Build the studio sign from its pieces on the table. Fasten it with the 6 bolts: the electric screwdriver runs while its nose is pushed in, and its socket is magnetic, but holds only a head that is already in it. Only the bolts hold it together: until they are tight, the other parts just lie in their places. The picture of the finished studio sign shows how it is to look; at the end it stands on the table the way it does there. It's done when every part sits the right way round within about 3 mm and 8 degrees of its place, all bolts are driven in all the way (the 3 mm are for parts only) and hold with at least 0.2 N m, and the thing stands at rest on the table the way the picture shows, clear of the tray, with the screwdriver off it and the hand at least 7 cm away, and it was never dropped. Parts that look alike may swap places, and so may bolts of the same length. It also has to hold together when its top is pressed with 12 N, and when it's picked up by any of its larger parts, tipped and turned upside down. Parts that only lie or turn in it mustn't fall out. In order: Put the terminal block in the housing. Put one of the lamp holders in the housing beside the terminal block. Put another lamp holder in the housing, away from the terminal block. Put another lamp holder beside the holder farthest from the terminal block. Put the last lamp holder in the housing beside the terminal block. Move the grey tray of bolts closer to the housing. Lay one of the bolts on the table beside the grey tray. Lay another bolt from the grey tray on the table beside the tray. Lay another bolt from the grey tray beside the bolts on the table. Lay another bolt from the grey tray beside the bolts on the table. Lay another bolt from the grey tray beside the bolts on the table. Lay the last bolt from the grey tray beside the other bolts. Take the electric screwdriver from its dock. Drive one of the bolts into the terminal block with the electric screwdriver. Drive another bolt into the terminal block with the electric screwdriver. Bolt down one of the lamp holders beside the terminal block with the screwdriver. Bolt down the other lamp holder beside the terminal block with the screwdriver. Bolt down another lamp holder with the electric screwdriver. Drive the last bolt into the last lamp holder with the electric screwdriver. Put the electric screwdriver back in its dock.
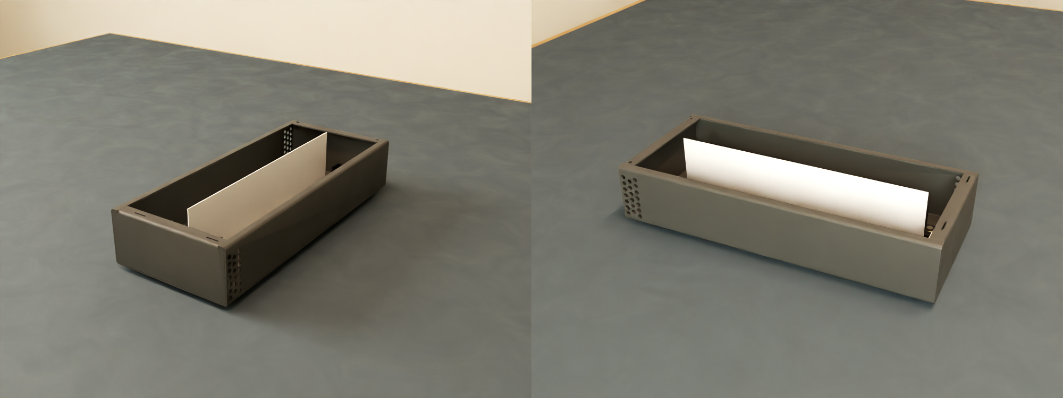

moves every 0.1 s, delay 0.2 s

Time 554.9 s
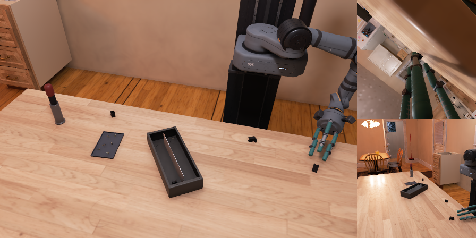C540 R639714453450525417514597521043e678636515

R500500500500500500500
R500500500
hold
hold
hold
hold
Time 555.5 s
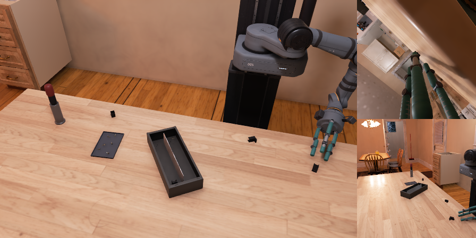C540 R639714453451525416512597522043e678636515

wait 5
R499500499
R498500497
R496501494500500500486
R494501492
R492502490
R492503488
R492504487
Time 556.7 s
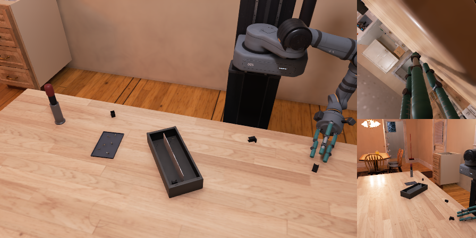C540 R638714451451525416512597522036e677637513

R494504489
R496502492
R497501495
R498501497
hold
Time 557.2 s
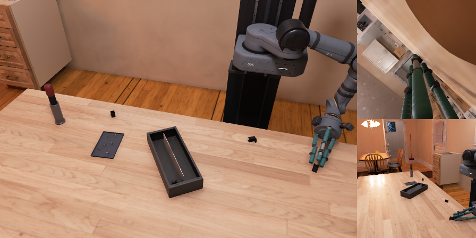C540 R634716445451525416512597522029e675638507

hold
R500500500500500500488
hold
hold
hold
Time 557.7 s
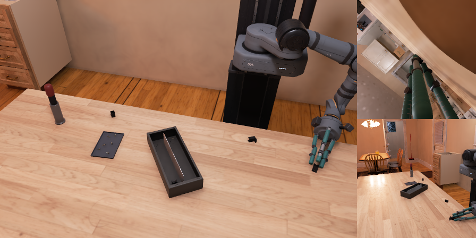C540 R634716444451525416512597522025e674639506

hold
hold
R500500500500500500506
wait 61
R500499500
R500496500
R500493500500500498500
R500490499498502494500
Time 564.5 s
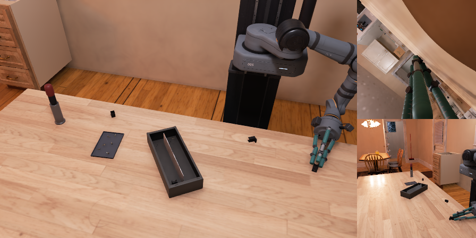C540 R634715444451525416512597522021e674639506

R499487499496505489500
R500487499493509480500
R501489499490512473500
R501492499488516468500
R501495500486518465500
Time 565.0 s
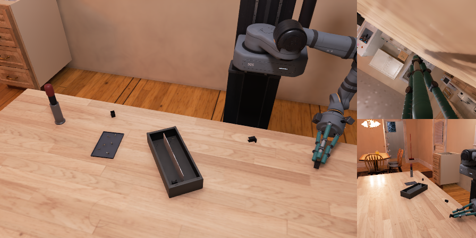C540 R634709444450531419542590509021e673627503

R501496499485520464500
R501496499485521464500
R501497499486522465500
R501498499486524466500
R502498499485525467500
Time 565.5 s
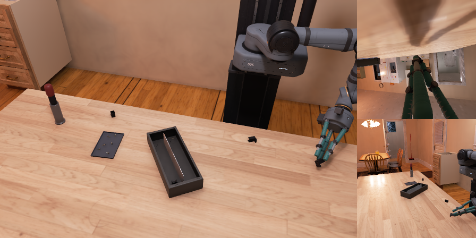C540 R634707444447544428582549470021e667617499

R502497499485526468500e478485489
R501498500485527469500
R499499500485529470500
R500499499485530471500
R501500499485530472500
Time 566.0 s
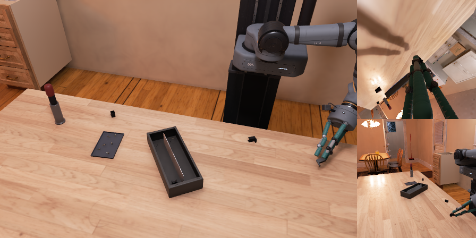C540 R635706443446559441562481424021e655607492

R501501499485531474500
R500501499486532475500
R501501498486533476500
R501501498485534477500
R500502499486535479500
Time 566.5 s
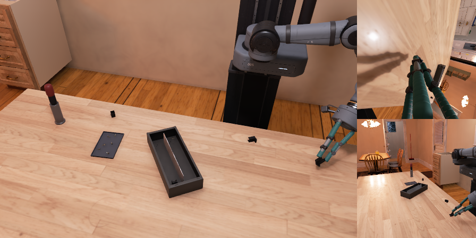C540 R636706443446571455493443418021e645603486

R501504500487534480500
R501507499489529484500
R500510499491523488500
R499511499494515492500
R500510500497508495500
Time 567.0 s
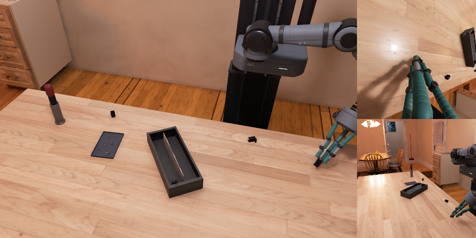C540 R636709442449580468435440454021e639604481

R500508500
R499505500
R500502500500500500500
R500501500
hold
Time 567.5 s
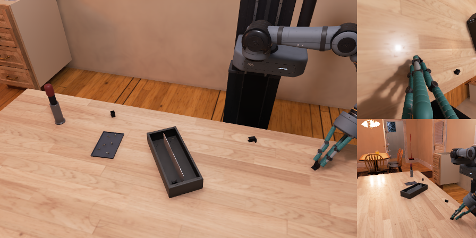C540 R636712442450581470429441461021e639607480

hold
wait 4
R500501500
R500502500
R500503499
R500503499
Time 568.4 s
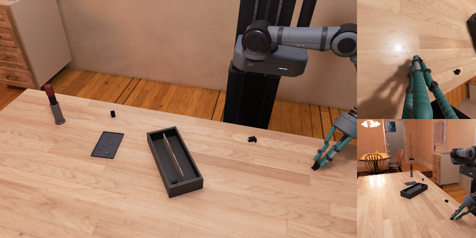C540 R636713442450581470429441461021e639607480

R500503500
R501503501
R500500500
hold
hold
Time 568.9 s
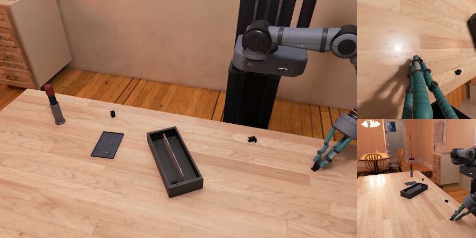C540 R636714442449581469429441461021e639608480

hold
hold
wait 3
R500500500500500500515
R500500500500500500508
hold
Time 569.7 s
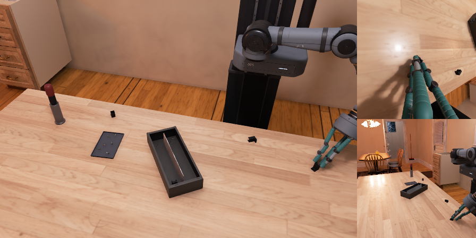C540 R636714442450581470429441461025e639608480

hold
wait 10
R501499501
R502496502
R504492503
R506489504500500499500
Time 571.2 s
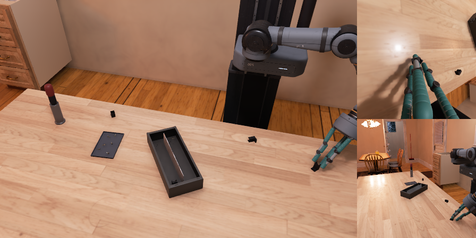C540 R636714442450581470429441461029e639608480

R507486504502500497516
R505484503504500493500
R501485500507500489500
R497488498510500485500
R494491497512500481500
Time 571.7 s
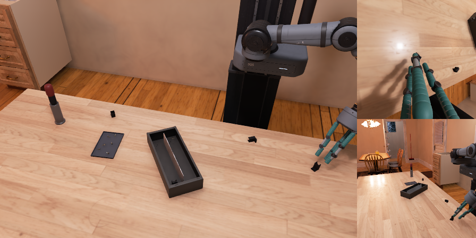C540 R639707444456586473425448458045e633598481

R492493496513500479500
R492493496513500480500
R493494495512501483500
R495497495509501486500
R497499496506500490500
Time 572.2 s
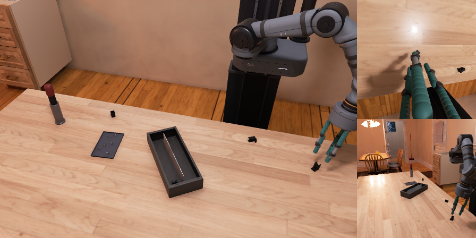C540 R635702442487599492414485451045e611586474

R498499498503500494500
hold
hold
hold
hold
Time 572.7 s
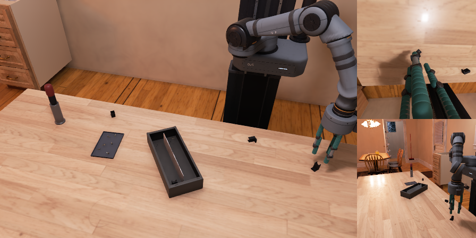C540 R634701441500600500413500451046e606585471

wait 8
R500503501
R500506501501500500486
R499509500
R499512499500500500500
R500515499
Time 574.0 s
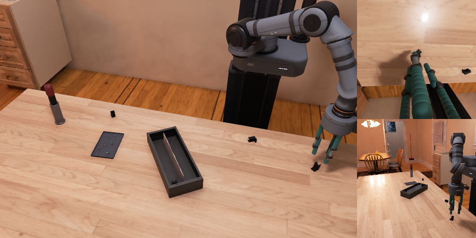C540 R634702441500600500413500451045e606586471

R501515499
R501513500
R500511500
R500508501
R500505500
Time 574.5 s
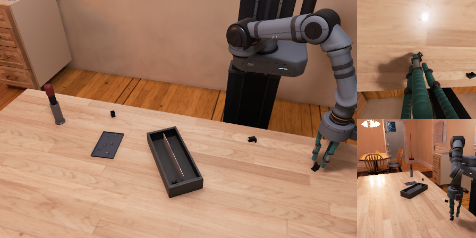C540 R634710441500600500413500451031e608591469

R500503500
hold
hold
R500500500500500500485
hold
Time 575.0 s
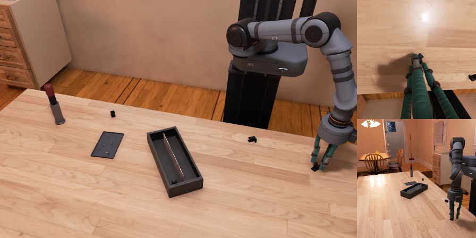C540 R634712441500600500413500451031e608593468

R500500500
hold
hold
hold
hold
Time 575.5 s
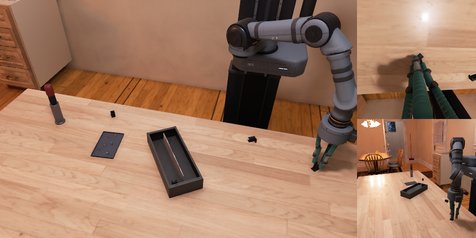C540 R634712441500600500413500451022e608593468

R500500500500500500505
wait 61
R500497500
R499494500
R494490501500502500500
R487487503500504500500
R476485504500508500500
R465485506500512500500
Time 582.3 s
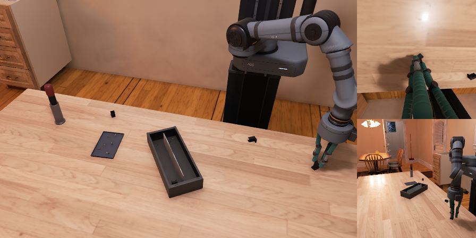C540 R632709441500600500412500453021e605589470

R455486507501515500500
R447487509501516500500
R444488510501517501500e460485513
R444489510500518501500
R445491511501518501500
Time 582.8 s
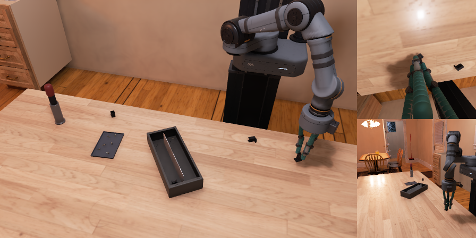C540 R610702445500600500403500476021e587580475

R445494510501518500500
R446496510501518501500
R447494509500518501500
R447492508500518501500
R446492507500518500500
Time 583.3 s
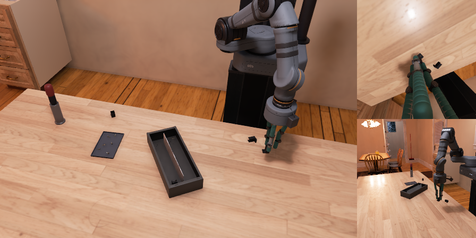C540 R581698450500600500400500509021e568574482

R444494508500518500500
R443495509500517501500
R443495511501517501500
R445494511501518501500
R445495509500518501500
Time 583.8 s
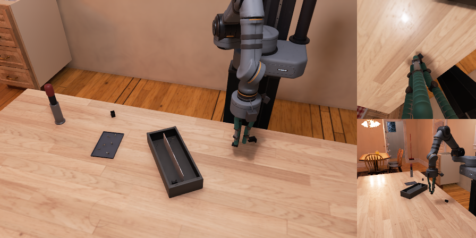C540 R551694455500600500409500541021e548570488

R444497507500518501500
R444498507500518501500
R443499507500518501500
R444500508500518501500e468509512
R445502508500518501500
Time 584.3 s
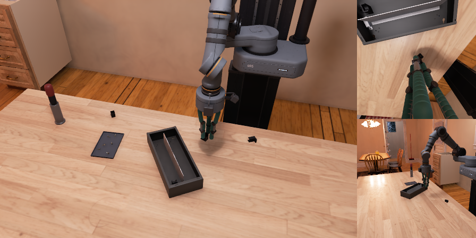C540 R524692459500600500425500567021e533571493

R445502509499518501500
R444502509499518501500
R449501508500516501500
R457501508500513501500
R469502505500510501500
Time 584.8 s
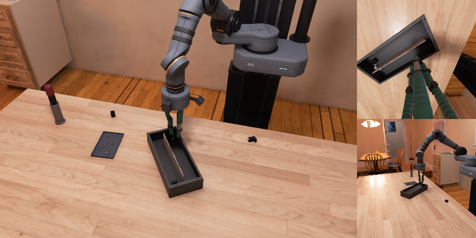C540 R491693464500600500455500589021e513577499

R480502502500507501500
R490501500
hold
hold
hold
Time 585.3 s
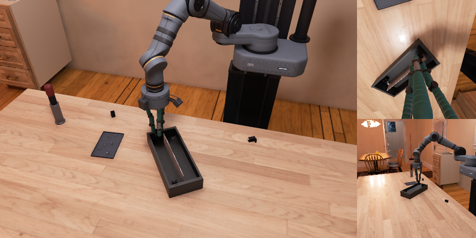C540 R479693466500600500467500594021e508580500

hold
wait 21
R499502500
R499504500
R499508500
R500511501
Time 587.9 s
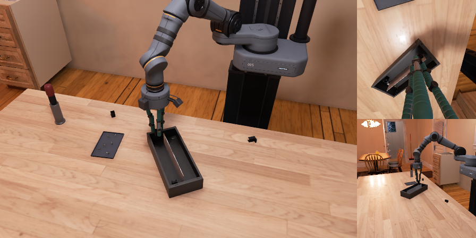C540 R479694466500600500467500594021e507581499

R499516500
R499519500
R499520500
R501520500
R501517500
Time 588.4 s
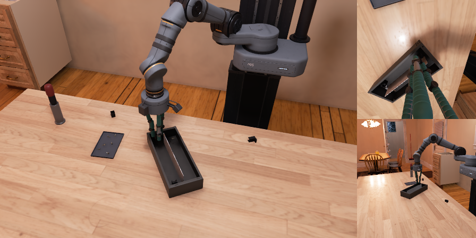C540 R478702467500600500467500594021e505587497

R500513499
R500509500
R500505500
hold
hold
